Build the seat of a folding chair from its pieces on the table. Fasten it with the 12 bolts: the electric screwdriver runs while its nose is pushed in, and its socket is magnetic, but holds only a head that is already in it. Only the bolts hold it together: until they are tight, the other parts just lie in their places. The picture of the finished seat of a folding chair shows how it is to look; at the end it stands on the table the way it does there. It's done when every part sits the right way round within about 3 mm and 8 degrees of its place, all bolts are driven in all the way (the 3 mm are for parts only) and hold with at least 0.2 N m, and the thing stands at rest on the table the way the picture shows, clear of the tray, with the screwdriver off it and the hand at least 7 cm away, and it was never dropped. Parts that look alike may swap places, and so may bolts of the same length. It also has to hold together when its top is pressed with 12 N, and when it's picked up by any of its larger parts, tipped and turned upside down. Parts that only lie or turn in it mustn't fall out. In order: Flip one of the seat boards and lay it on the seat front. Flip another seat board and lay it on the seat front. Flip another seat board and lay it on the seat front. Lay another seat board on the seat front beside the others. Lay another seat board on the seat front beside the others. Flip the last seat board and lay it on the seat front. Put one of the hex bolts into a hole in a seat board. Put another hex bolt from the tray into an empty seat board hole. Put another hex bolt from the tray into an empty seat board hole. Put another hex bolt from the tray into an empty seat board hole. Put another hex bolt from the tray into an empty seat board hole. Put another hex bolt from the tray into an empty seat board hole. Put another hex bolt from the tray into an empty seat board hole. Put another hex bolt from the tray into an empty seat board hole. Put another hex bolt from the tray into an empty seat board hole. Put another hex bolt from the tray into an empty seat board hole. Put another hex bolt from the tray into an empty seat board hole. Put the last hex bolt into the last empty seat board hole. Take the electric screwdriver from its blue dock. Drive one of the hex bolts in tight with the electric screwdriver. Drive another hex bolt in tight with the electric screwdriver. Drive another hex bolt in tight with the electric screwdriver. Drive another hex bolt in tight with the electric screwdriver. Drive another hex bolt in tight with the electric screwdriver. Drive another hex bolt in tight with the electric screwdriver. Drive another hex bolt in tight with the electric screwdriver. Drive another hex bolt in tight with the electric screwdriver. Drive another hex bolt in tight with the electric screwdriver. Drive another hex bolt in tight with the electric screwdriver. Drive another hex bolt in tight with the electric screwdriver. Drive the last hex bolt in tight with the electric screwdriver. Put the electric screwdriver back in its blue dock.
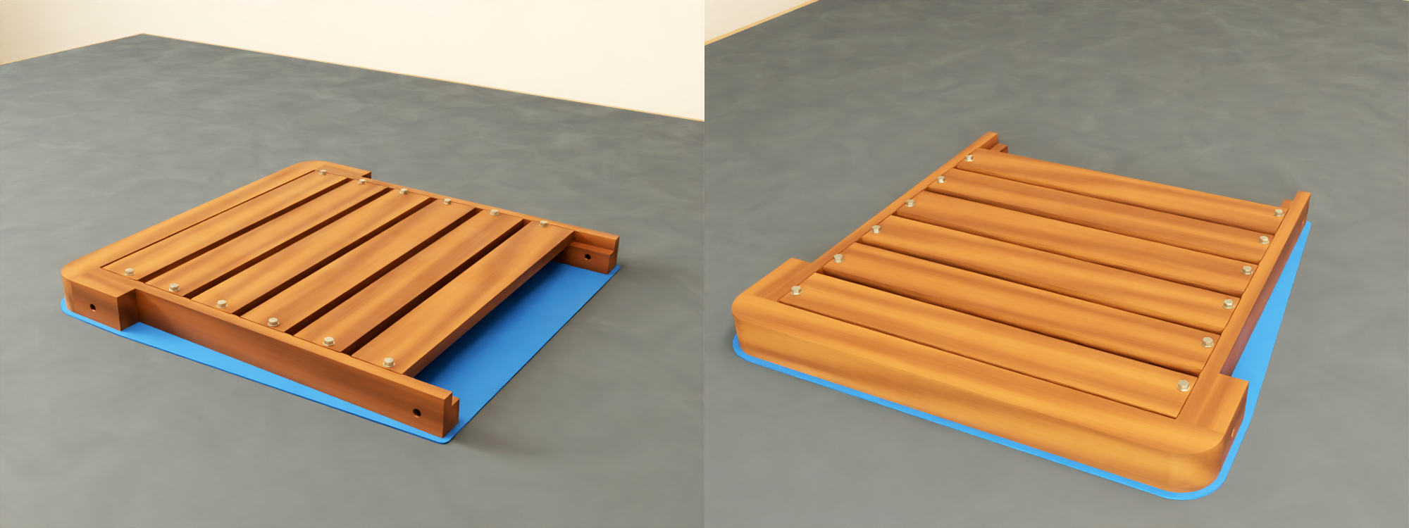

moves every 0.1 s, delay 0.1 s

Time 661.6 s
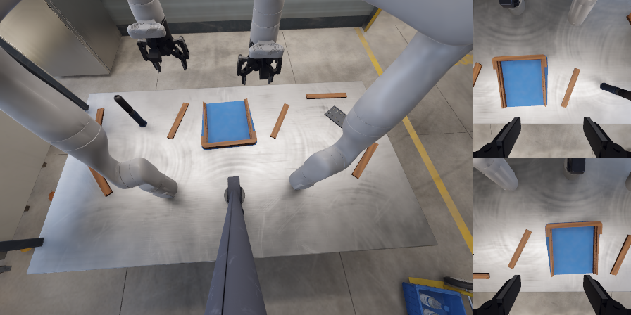C568 R520614371500600501400500494085e575527315 L443607380500600500400500494086e406528310

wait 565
L499502501500498500500
L498506501500494500467
L495513502500487500500
L492520503500480500500
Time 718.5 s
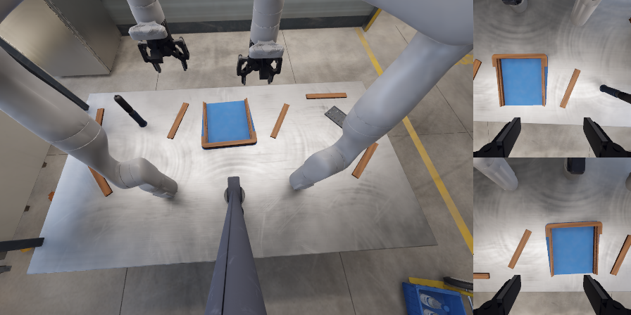C568 R520614371500600501400500494085e575527315 L442610381500600500401500484077e407528310

L491525503500475500500
L491527503500473500500
L491527503500472500500
L491526504501472500500
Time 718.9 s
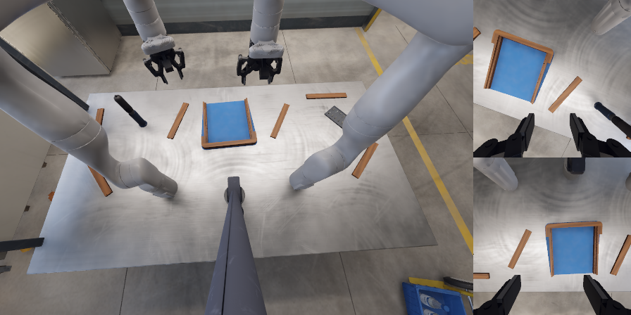C568 R520614371500600501400500494085e575527315 L438621382500600499415499447053e407529311

L491526504501472500500
L491526504500472499500
L490527503500472499500
L490527503501473500500
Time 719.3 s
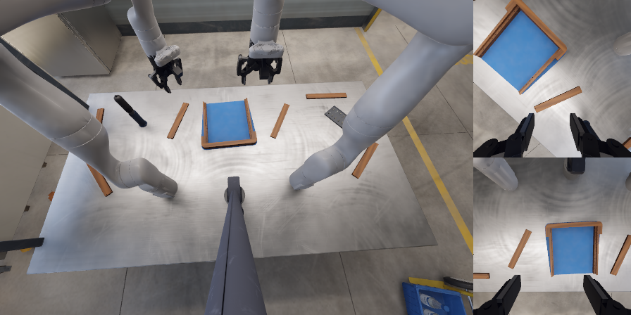C568 R520614371500600501400500494085e575527315 L433633384500600499444499417053e407529314

L490527503501473500500
L490527504500472500500
L491527504500472500500
L490528503501473500500
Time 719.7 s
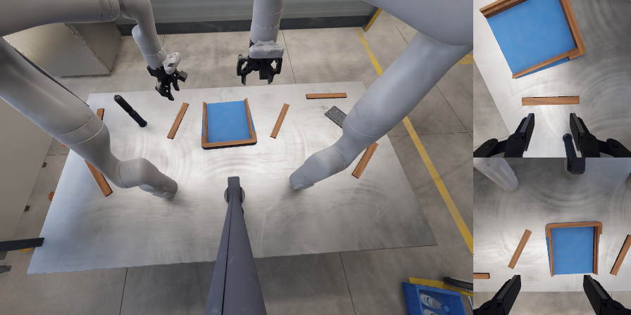C568 R520614371500600501400500494085e575527315 L429644385500600499482499402053e407530319

L490527503501473500500
L490527502500472500500
L490526503501472500500
L491527504501473500500
